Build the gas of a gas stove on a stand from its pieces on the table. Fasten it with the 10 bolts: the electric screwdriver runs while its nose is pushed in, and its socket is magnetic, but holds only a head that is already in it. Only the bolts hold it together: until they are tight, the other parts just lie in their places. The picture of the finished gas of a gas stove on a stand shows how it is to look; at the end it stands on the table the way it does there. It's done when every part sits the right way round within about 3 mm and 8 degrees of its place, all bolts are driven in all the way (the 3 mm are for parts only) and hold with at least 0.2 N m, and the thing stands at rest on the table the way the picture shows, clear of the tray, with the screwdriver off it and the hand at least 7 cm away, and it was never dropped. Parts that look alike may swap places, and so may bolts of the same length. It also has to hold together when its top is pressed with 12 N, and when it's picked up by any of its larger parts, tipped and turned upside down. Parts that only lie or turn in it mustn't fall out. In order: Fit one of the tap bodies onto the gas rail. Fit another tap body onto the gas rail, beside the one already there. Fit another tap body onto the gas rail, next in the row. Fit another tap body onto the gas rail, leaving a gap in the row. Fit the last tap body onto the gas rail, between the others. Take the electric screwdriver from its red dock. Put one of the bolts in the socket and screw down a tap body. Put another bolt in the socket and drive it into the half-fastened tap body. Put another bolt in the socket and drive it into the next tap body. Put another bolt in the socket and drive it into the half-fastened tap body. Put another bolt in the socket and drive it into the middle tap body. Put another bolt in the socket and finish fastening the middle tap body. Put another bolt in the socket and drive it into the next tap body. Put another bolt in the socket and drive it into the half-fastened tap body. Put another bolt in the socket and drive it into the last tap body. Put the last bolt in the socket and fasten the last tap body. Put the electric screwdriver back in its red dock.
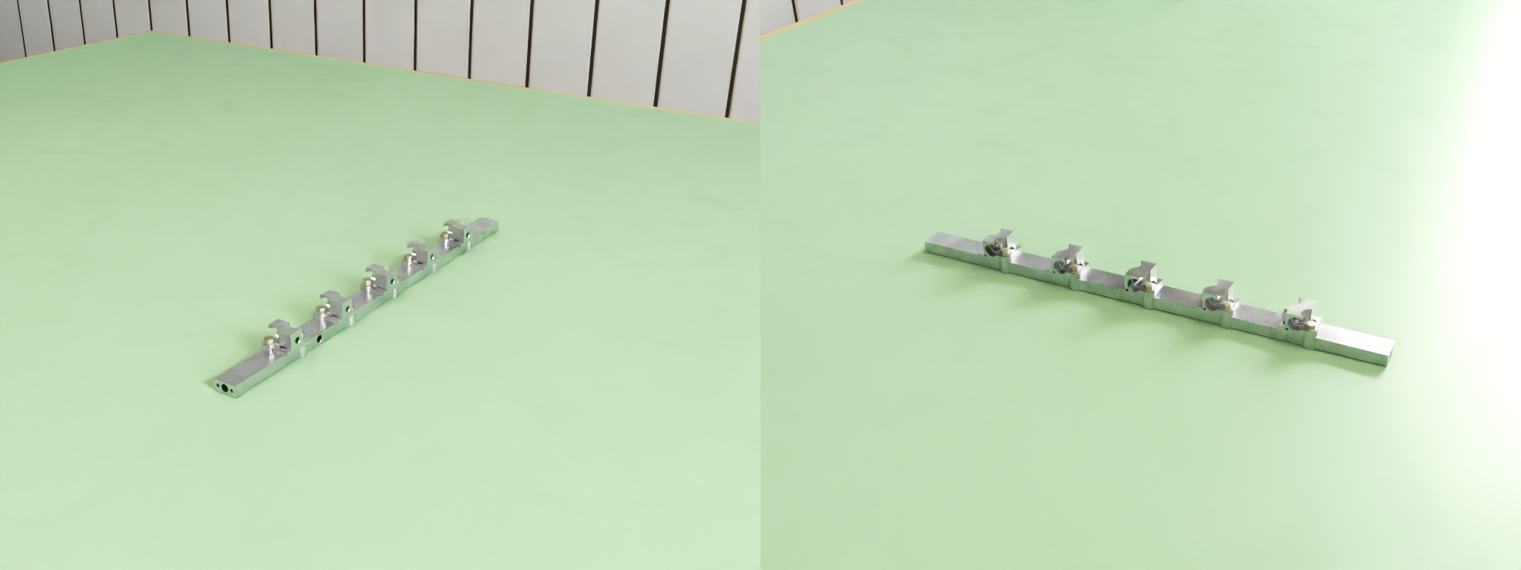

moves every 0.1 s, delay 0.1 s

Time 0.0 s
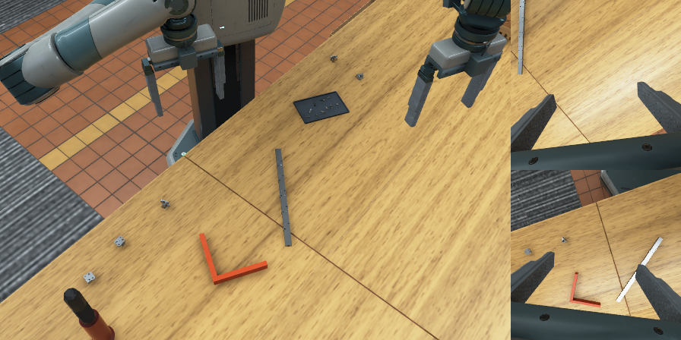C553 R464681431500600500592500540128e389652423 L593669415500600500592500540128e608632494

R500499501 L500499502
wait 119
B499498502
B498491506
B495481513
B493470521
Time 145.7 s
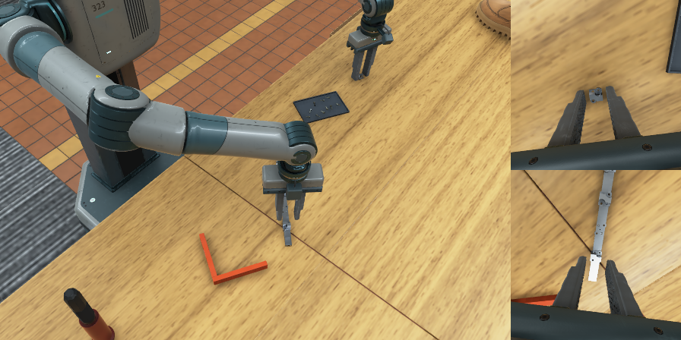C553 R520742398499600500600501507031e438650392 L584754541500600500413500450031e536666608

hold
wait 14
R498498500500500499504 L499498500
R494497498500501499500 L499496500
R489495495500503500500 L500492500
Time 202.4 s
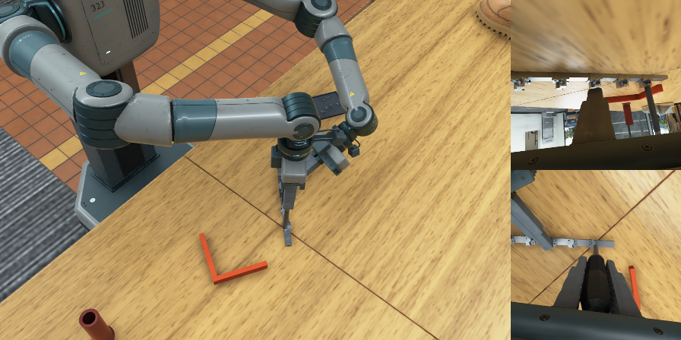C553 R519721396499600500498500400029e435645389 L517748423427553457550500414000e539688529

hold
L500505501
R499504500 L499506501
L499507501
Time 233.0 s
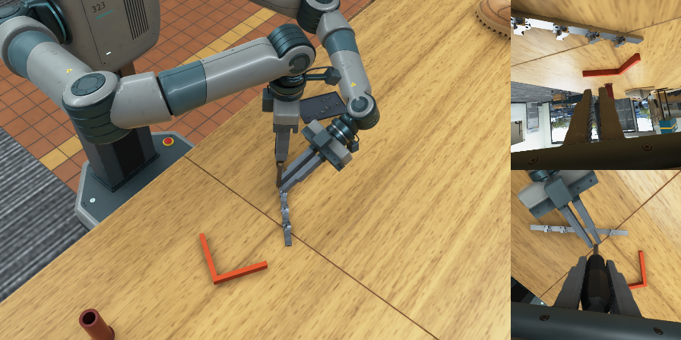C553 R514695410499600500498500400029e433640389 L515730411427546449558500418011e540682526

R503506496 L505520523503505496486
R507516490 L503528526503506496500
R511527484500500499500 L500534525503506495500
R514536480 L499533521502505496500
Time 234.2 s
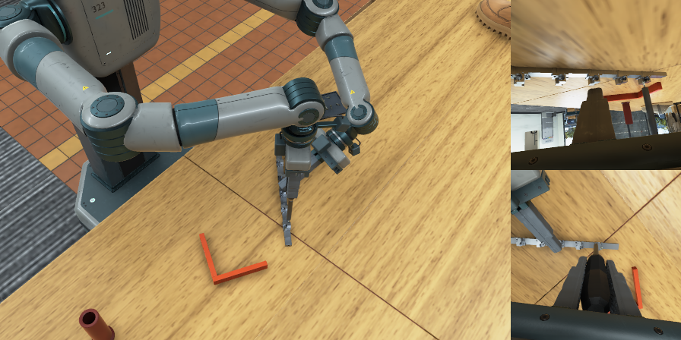C553 R521716400500600500498500400029e436653390 L517746422427553457551500414000e540687529

hold
hold
hold
hold
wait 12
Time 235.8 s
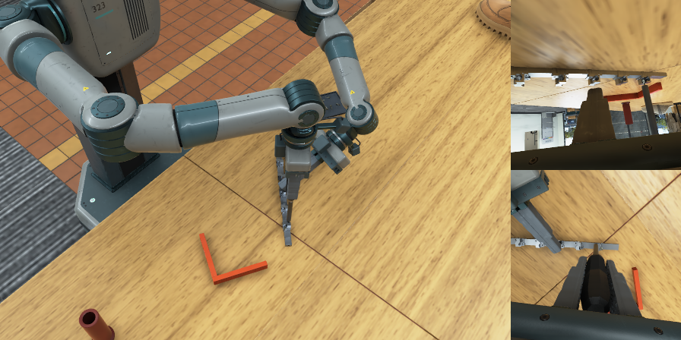C553 R521717400500600500498500400029e436653390 L517746422427553457551500414000e540687529

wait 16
R499498502
R499499503
R499500503
R499502502
R499503501
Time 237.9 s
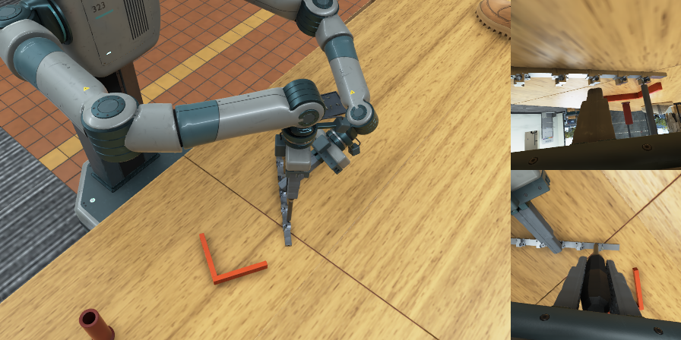C553 R521717400500600500498500400029e436653390 L517746422427553457551500414000e540687529

R499503501
hold
hold
hold
hold
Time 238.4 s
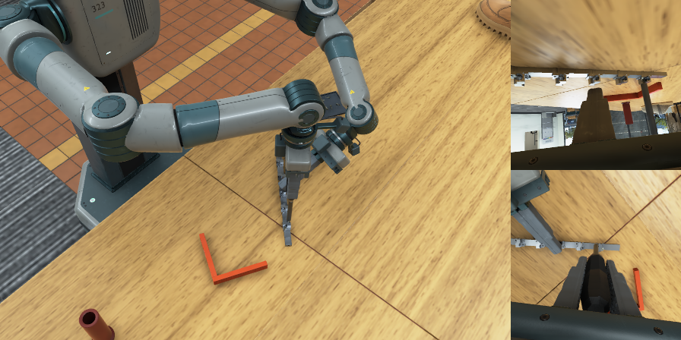C553 R521718400500600499498499400029e437654390 L517746423427553457551500414000e540687529

hold
hold
hold
hold
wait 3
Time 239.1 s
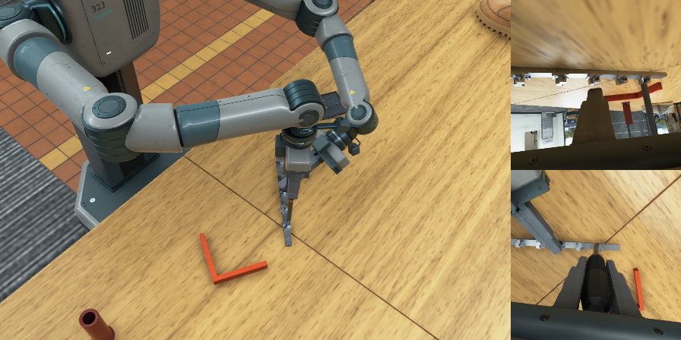C553 R521718400500600499498499400029e437654390 L517746423427553457551500414000e540687529

hold
hold
hold
hold
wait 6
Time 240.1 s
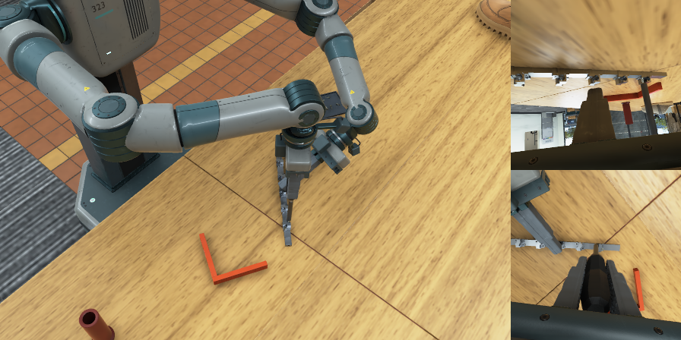C553 R521718400500600499498499400029e437654390 L517746423427553457551500414000e540687529

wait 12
R499501500
R498500498
R497500497
R499500497
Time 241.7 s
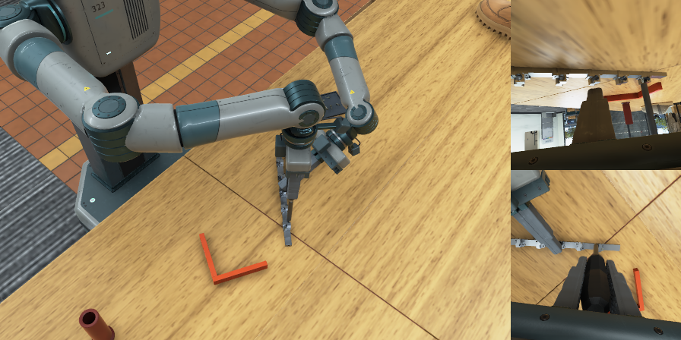C553 R521718400500600500498500400029e437654390 L517746423427553457551500414000e540687529

R500501499
R500499502
R498498503
R497498502
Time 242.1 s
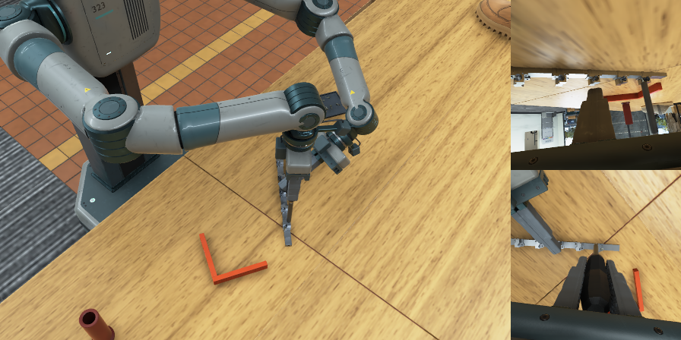C553 R521718400499600500498500400029e437654390 L517746422427553457551500414000e540687529

R496498499
hold
R499499499
hold
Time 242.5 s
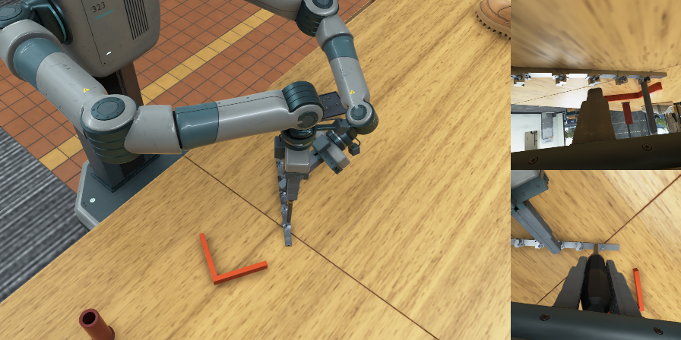C553 R521718400500600500498500400029e436654389 L517746422427553457551500414000e540687529

hold
hold
hold
hold
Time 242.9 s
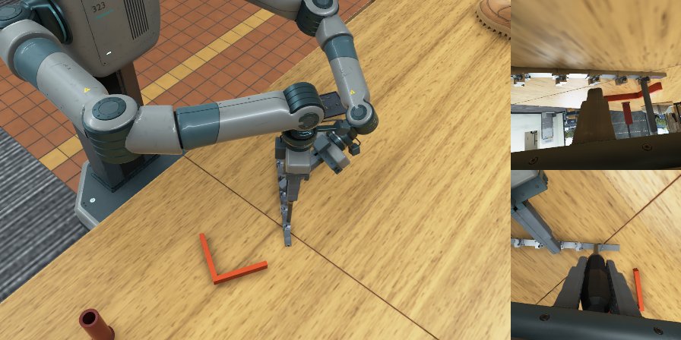C553 R521719400499600500498500400029e437654390 L517746423427553457551500414000e540687529

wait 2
R498500500
R498503500
R498505500
R498506500
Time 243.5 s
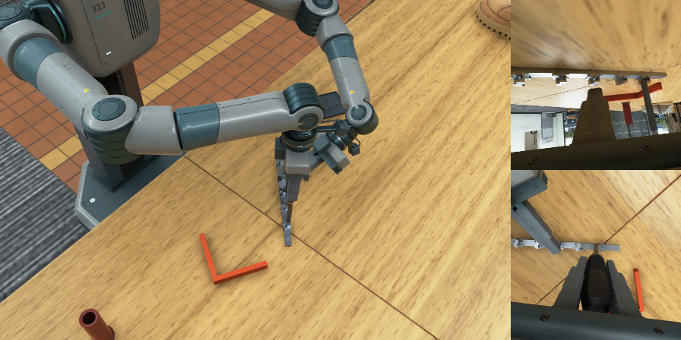C553 R521719400500600500498500400029e436655389 L517746423427553457551500414000e540687529

R498507500
R499508500
R499507500
R499507500
